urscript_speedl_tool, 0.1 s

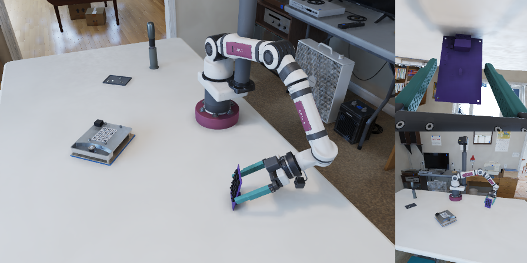R 110 664 652, -86 52 0, 0 0 -100, 80. Camera 721, 0 59 81, 100 0 0

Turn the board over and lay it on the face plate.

speedl(in_tool([0.000, 0.000, 0.000, 0.00, 0.00, 0.00]), a=5)
rq_move(54)
